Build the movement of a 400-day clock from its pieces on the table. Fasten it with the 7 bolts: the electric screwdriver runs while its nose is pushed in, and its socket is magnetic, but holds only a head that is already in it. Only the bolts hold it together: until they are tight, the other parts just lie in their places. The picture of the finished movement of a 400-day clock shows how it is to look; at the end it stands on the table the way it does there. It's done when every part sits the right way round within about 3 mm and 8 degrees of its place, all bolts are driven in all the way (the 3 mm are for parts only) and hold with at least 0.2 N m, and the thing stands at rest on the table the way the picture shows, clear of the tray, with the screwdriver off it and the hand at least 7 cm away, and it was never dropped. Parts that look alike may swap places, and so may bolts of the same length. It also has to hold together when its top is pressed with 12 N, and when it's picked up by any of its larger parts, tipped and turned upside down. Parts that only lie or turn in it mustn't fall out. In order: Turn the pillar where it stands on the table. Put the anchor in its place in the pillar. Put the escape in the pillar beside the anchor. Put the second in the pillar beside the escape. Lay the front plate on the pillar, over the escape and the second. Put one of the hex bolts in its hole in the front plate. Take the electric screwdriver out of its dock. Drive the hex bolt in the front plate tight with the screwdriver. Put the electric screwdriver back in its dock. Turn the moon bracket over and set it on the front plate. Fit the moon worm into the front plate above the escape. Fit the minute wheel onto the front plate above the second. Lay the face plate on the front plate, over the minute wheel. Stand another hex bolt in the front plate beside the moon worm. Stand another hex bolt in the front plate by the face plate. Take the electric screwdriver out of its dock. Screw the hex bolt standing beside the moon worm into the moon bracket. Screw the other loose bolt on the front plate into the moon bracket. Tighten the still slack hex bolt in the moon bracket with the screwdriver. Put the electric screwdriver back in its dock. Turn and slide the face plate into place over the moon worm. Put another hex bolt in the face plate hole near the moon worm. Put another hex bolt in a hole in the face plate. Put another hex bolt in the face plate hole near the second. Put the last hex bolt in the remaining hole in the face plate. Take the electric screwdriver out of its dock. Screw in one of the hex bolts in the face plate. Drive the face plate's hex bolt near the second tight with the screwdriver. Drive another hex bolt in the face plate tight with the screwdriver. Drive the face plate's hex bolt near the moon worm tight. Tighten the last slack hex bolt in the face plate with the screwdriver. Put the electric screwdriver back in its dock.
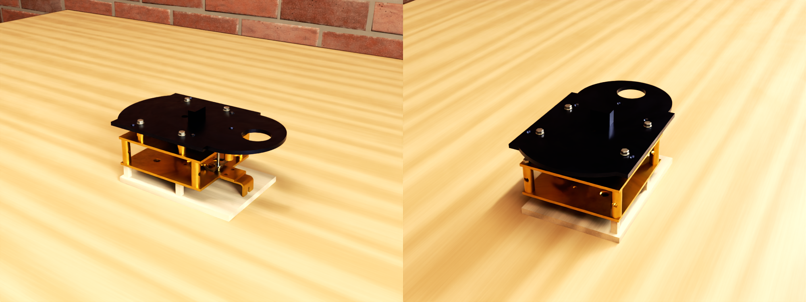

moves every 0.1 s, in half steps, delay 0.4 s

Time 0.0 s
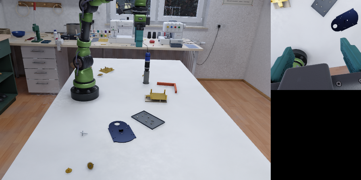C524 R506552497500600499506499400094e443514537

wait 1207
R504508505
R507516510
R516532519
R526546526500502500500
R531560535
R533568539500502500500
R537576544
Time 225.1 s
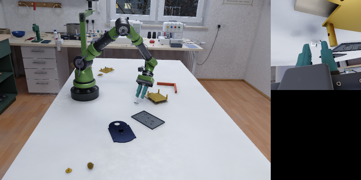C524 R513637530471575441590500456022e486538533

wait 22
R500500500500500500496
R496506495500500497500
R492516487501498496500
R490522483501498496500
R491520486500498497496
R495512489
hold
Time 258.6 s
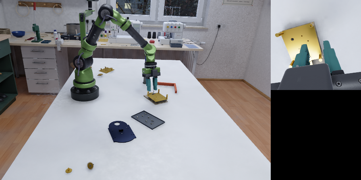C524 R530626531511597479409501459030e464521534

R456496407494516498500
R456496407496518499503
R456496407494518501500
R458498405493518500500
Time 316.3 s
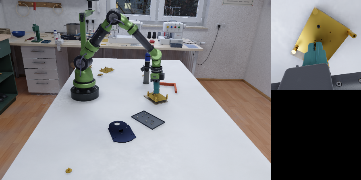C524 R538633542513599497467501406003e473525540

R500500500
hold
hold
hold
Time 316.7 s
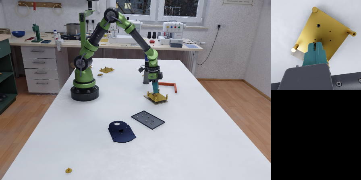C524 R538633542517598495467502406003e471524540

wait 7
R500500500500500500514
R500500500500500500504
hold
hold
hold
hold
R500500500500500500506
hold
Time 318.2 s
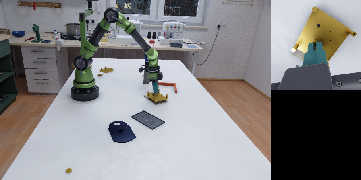C524 R538633542517598496467502406003e471524540

hold
hold
hold
hold
hold
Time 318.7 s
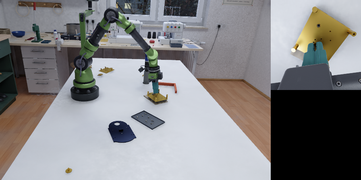C524 R538633542517598496467502406010e471524540

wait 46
R500500500500500500503
R500498500
R500496500500500500509
R500490500
R496482502500498500515
R485474514500488500500
R473468530499476502509
R465462549500464503500
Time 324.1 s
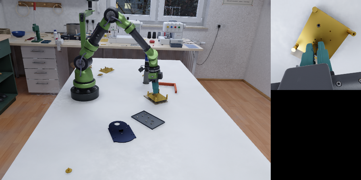C524 R538633542517598496467502406019e471524540

R457460563500454503507
R450458570499446504500
R446454574499442504506
R448452576499444504500
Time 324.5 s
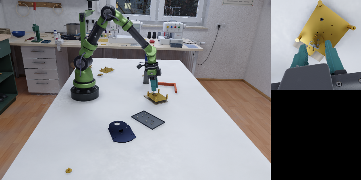C524 R534626547517598497479501402038e464520541

R448454576499446504506
R446456574499444504500
R446458574499442504506
R446458574498444503500
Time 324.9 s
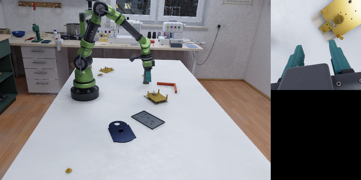C524 R523617562515599504519501402051e452515544

R446456572498444503505
R448454571498444503500
R450452572498446503505
R449452574497444500500
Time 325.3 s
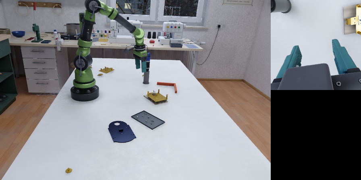C524 R511607578509599507558501419063e443513547

R446452572497444500506
R446452572496444502500
R447454573496444502506
R448454571497444500500
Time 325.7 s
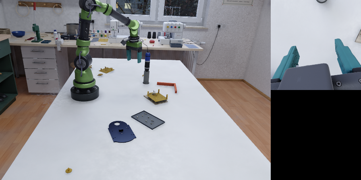C524 R500597594505600508586500449073e437513549

R450454570497446500504
R448454571497446500500
R448454571497444500503
R448454571497444500500
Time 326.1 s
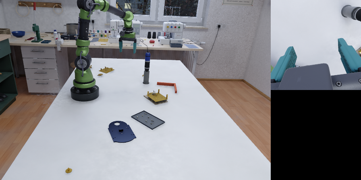C524 R489586610501600506600500490085e438513551

R450454570497444498500
R450454570497444498500
R451456568498446499500
R457460560498454499500
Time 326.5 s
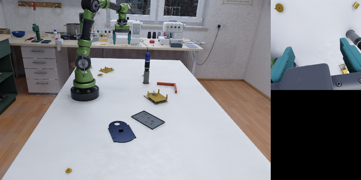C524 R477576626499600503595500532092e446514555

R465466549500462497500
R474478536501472498500
R484488523500482500500
R493494513500492500500
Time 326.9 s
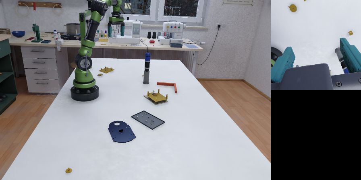C524 R467566641500600501574500567092e454519566

hold
hold
R501500498500500500500
hold
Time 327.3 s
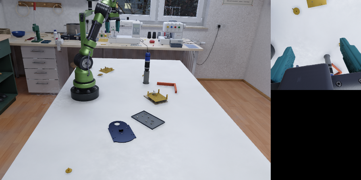C524 R462562648500600500560500580092e455521572

R500500500
hold
hold
hold
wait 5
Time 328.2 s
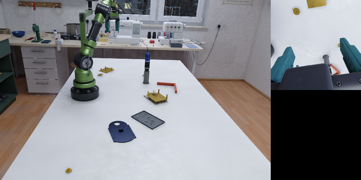C524 R462562648501600500560499580092e455521572

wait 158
R495508504503496502500
R487518508506490505493
R478536516509480509500
R470552525512472514485
R459568529516466519500
R451578534518462523494
R446586537516458526500e554534517
R442590539516456529494
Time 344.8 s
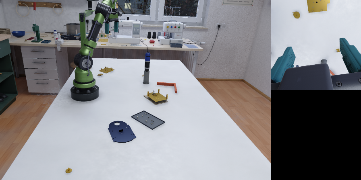C524 R458567651495600505551498586079e457522571

R444590536513456529500
R447588533512458528495
R447586533510458530500
R448586531508458530494
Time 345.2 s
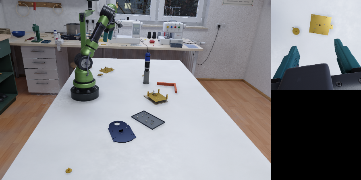C524 R447585658475596512524494597065e467529575

R447586528505456531500
R444586526502456531497
R445584524499458532500
R451578524499460529500
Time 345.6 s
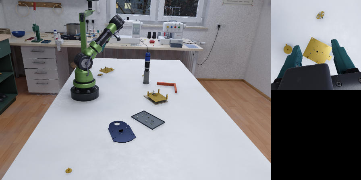C524 R435604666451587508494488599054e477545587

R459570522497464525500
R466560520496470522500
R477544515497478515500
R486528509499486509500
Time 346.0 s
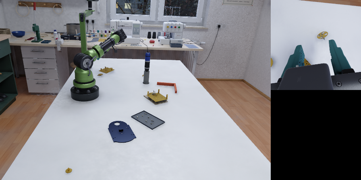C524 R424623671433573489466483592051e475569604

R492512504
hold
hold
hold
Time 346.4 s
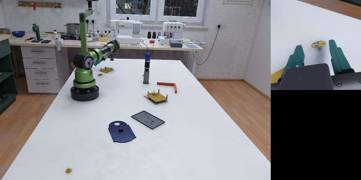C524 R417634675427562472450480584051e463584615

hold
hold
hold
hold
hold
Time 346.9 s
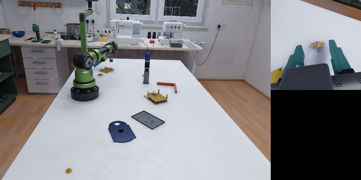C524 R416635675427562471449479584051e463584615

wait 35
R500500500500500500497
R494506498
R487510493499500502500
R483514493
R483516493500498500497
R485514494
R486512495
R490508497
